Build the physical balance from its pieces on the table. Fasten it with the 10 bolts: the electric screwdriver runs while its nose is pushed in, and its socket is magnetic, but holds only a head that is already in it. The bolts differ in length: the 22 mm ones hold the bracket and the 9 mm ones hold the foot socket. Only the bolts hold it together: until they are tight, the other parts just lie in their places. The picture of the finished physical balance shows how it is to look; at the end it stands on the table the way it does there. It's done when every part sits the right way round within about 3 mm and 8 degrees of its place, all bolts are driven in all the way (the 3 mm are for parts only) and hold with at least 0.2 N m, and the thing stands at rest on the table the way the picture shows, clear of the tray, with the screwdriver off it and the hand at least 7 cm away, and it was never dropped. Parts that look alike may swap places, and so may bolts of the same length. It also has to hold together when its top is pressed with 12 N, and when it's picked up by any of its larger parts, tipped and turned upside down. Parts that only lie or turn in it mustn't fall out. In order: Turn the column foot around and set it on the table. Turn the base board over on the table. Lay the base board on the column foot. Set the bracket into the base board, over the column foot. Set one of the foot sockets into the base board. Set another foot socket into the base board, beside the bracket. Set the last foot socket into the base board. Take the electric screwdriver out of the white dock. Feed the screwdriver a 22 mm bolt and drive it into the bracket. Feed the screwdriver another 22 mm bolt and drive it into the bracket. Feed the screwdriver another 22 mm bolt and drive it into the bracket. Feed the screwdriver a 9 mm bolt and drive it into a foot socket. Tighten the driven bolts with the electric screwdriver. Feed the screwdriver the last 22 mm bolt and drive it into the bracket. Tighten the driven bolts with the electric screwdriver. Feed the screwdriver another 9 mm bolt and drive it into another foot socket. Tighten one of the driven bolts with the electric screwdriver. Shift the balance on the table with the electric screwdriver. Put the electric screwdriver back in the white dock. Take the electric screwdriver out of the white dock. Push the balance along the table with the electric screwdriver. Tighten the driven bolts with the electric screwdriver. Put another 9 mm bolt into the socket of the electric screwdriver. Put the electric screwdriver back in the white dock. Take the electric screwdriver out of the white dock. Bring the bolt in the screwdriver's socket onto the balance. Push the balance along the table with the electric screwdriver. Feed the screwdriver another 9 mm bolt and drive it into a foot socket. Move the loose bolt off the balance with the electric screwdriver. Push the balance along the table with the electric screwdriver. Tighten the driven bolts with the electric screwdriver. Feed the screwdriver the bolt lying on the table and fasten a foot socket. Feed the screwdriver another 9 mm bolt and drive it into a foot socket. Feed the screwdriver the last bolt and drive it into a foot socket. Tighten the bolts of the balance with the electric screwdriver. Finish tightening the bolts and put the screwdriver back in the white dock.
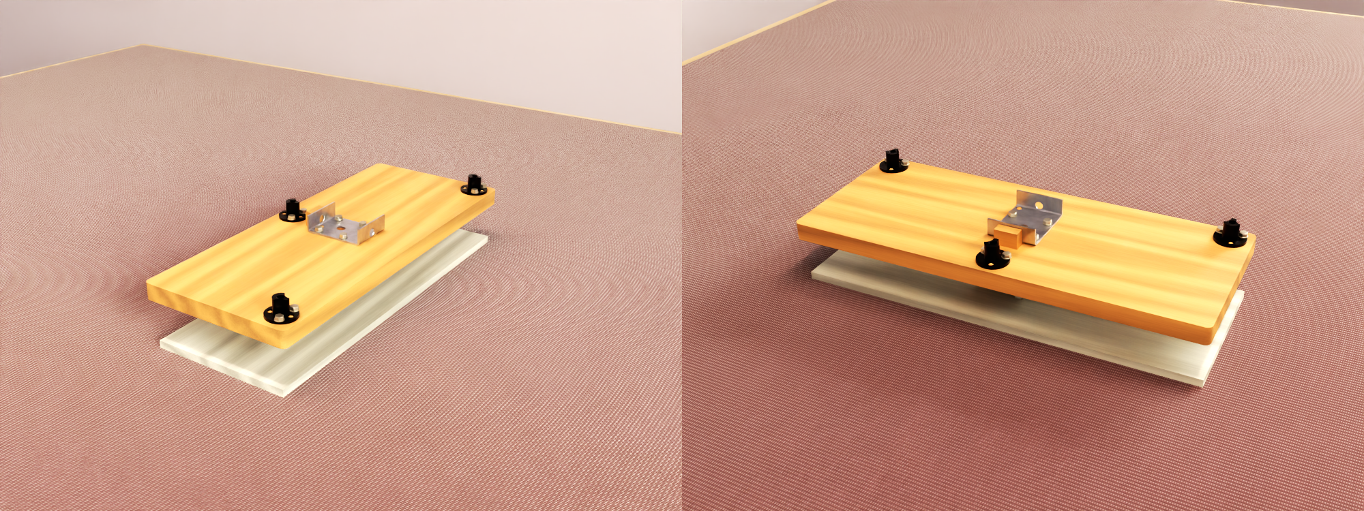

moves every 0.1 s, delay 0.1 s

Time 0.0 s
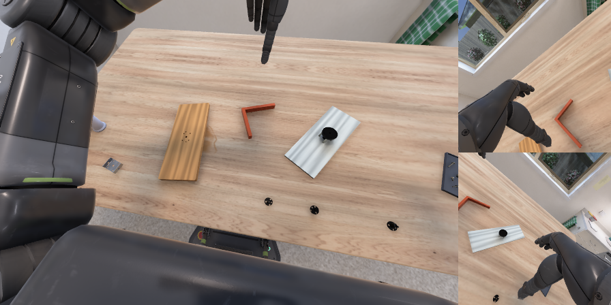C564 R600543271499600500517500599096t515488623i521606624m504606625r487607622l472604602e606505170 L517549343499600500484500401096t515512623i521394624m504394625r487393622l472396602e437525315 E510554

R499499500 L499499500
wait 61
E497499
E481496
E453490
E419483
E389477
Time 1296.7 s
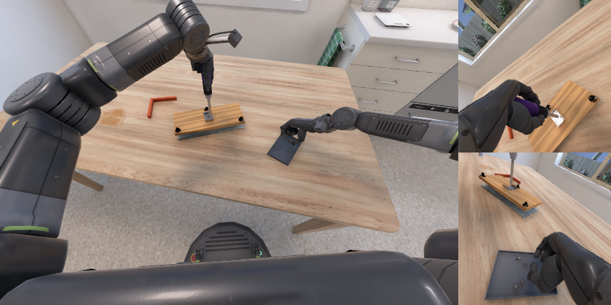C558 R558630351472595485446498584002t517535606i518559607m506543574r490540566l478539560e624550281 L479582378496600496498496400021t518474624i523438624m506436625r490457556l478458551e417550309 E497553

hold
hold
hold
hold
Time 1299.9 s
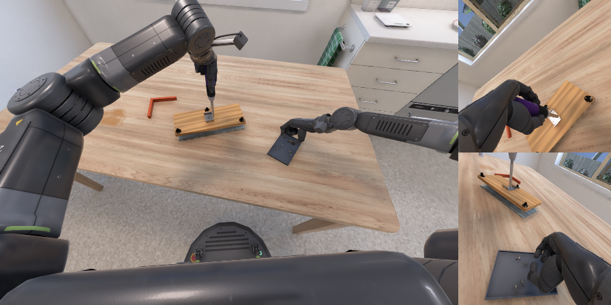C558 R558630351472595485446498584002t517535606i518559607m506543574r490540566l478539560e624550281 L482582376496600496498496400021t518474624i523438624m506436625r490457556l478458551e418551309 E497553

hold
hold
hold
hold
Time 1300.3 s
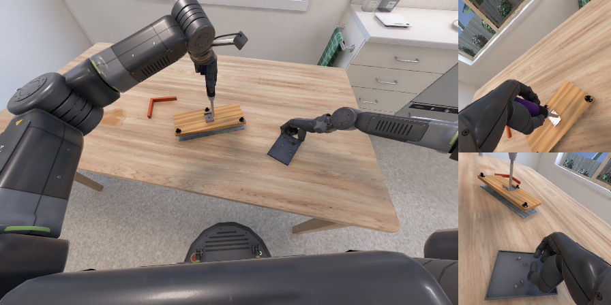C558 R558630351472595485446498584002t517535606i518559607m506543574r490540566l478539560e624550281 L482582376496600496498496400021t518474624i523438624m506436625r490457556l478458551e418551309 E497553

hold
hold
hold
hold
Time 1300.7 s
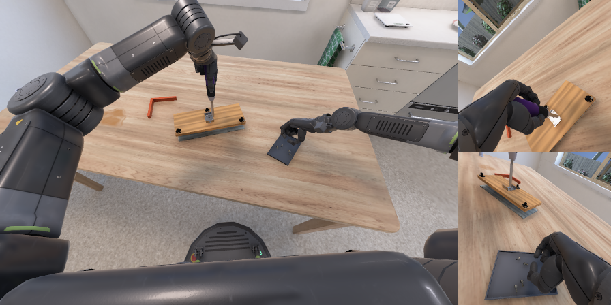C558 R558630351472595485446498584002t517535606i518559607m506543574r490540566l478539560e624550281 L482582376496600496498496400021t518474624i523438624m506436625r490457556l478458551e418551309 E497553

hold
hold
hold
L499499499
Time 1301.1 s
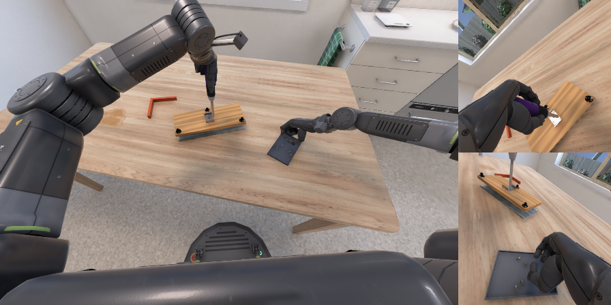C558 R558630351472595485446498584002t517535606i518559607m506543574r490540566l478539560e624550281 L482582376496600496498496400021t518474624i523438624m506436625r490457556l478458551e418551309 E497553

L498501499
L497503499e498500499
L497506499
L498507500500500499500
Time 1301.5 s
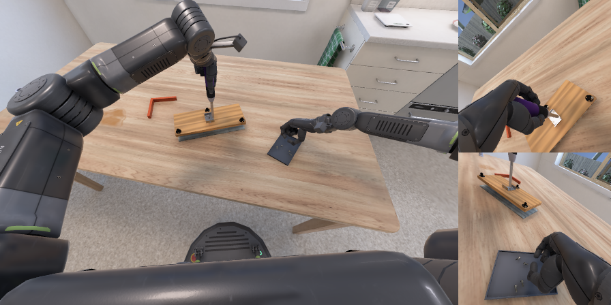C558 R558630351472595485446498584002t517535606i518559607m506543574r490540566l478539560e624550281 L482584376496600496498496400021t518474624i523438624m506436625r490457556l478458551e418551309 E497553

L499507499
L499504499
L500501499
L499501499
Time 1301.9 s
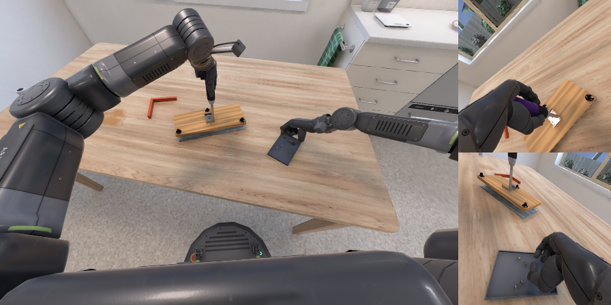C558 R558630351472595485446498584002t517535606i518559607m506543574r490540566l478539560e624550281 L482587376497600496498496400021t518474624i523438624m506436625r490457556l478458551e417553309 E497553

L499501499
hold
hold
hold
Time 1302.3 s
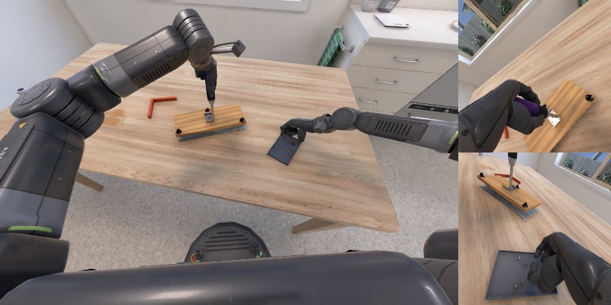C558 R558630351472595485446498584002t517535606i518559607m506543574r490540566l478539560e624550281 L482587376497600496498496400021t518474624i523439624m506436625r490457556l478458551e417553309 E497553

hold
L499503498t501470489i498511496m499515493
L500507498t501469488i498512496m499516493
L500509498
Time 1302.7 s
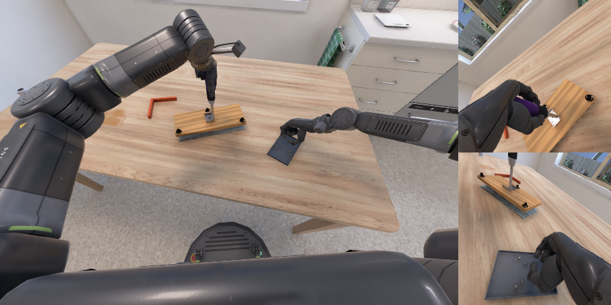C558 R558630351472595485446498584002t517535606i518559607m506543574r490540566l478539560e624550281 L482587376497600496498496400021t518474624i523439624m506436625r490457556l478458551e417553309 E497553

L499510498
L499509499
L499509499
Lt493473489i499513495m501516492
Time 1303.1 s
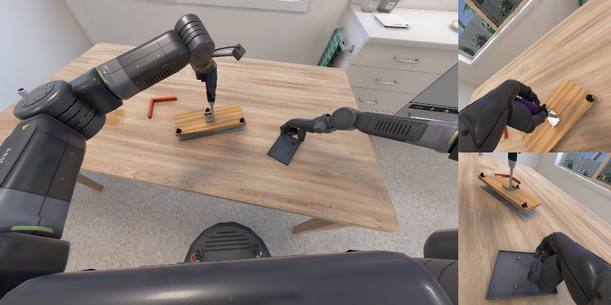C558 R558630351472595485446498584002t517535606i518559607m506543574r490540566l478539560e624550282 L482589377497600497498497400016t526469623i522439624m505437625r490457556l478458551e417554310 E497553

Lt488477490
Lt486479491m500516492
hold
L498507497t484481492i498510496
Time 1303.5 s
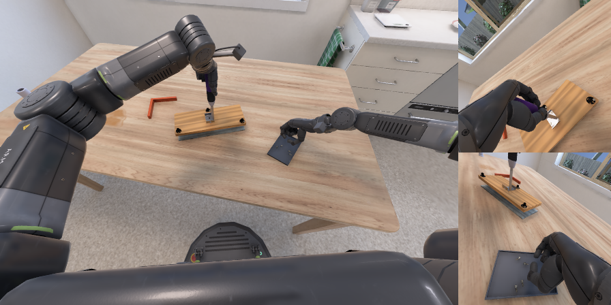C558 R558630351472595485446498584002t517535606i518559607m506543574r490540566l478539560e624550282 L482589377498600498498498400010t527465622i523442623m505437624r489457556l478458551e417554309 E497553

L497508497i498508497m500517492
L496509497t485480491i499508497
L496510497t484480491
L497511497
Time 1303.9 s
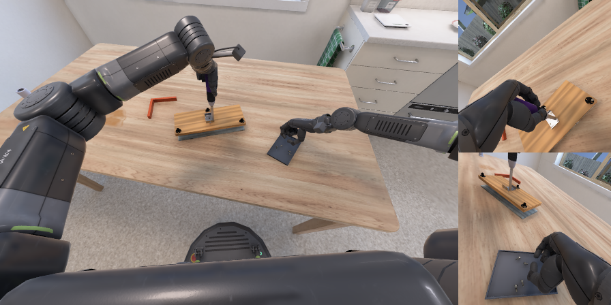C558 R559631347472595485447498584002t517535606i518559607m506543574r490540566l478539560e624551277 L484590373499600498497498400011t526466622i523443623m506437624r489457556l478458551e417556306 E497553

Lt483479491
Lt482479491i499507497
hold
Lt494478491i498507497m499514494
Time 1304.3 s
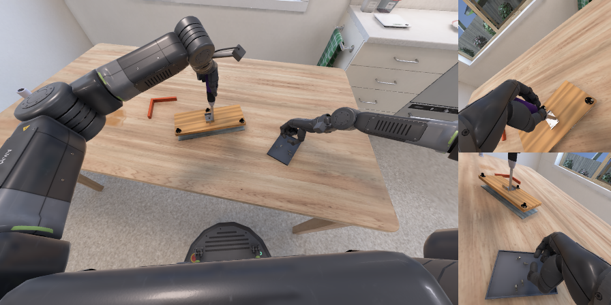C558 R559631347472595485447498585002t517535606i518559607m506543574r490540566l478539560e624552277 L484590373499600498496498400010t525466622i523443623m506437624r489457556l478458551e418556307 E497553

Li498507497
hold
hold
hold
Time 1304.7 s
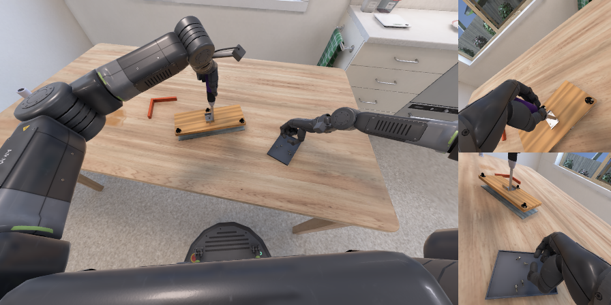C558 R559631347472595485447498584002t517535606i518559607m506543574r490540566l478539560e624552277 L484590373499600498496498400009t526465622i523443623m505437625r489457556l478458551e418556307 E497553

Le507523500
L496510497t492482492i499507497m500513494
L496506497t492483494i499506498
L496503498t492485494i499505498m500512495
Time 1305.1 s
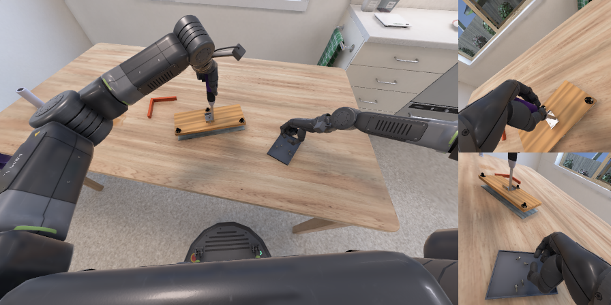C558 R559631347472595485447498584002t517535606i518559607m506543574r490540566l478539560e624551277 L484590373499600498496498400008t527463621i523443623m505437625r489457556l478458551e419560306 E497553

L496500498t491486495
L497499497t491487495
Lt491484495i499509498m500515495
hold
